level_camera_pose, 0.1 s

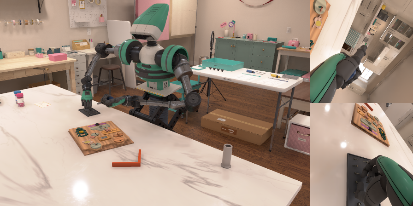R -445 702 1805, 2 100 -5, 22 -6 -97, 3, tips 17 34 106, 18 60 108, 6 43 74, -10 40 66, -21 39 60. L -274 445 1414, -67 -73 -13, 49 -56 66, 0, tips 66 -95 79, 21 -40 77, 5 -39 77, -11 -36 74, -29 -45 75. Base. Camera 713, 1 34 94, 100 -2 0
R389676701502600495522494403003t500500500i500500500m500500500r500500500l500500500 L431611604433427487549444566000t500500500i500500500m500500500r500500500l500500500 B500500500

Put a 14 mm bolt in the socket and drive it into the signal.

R389678701502600495522494403003 L431611604433427487550443566000t499500500i500500494m500498494r500499495l500500498
